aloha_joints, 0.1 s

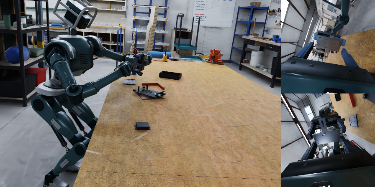R joints 50 38 -44 105 -45 52 37, 425 -5 215, -12 99 1, -14 0 -99, 77. L joints 62 43 -60 98 -28 50 -157, 452 17 211, -12 -99 3, -15 -1 -99, 91. Torso joints 237. Base. Camera 853 -1529 511, -22 93 -30, 97 24 6
[1.078, 0.753, -1.041, 1.717, -0.481, 0.871, -2.738, 0.83, 0.877, 0.665, -0.769, 1.834, -0.794, 0.909, 0.653, 0.70, 0.237, 0.000, 0.000, 0.000]

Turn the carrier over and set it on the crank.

[1.080, 0.743, -1.045, 1.720, -0.489, 0.858, -2.732, 0.83, 0.876, 0.665, -0.768, 1.834, -0.793, 0.909, 0.653, 0.63, 0.237, 0.000, 0.000, 0.000]
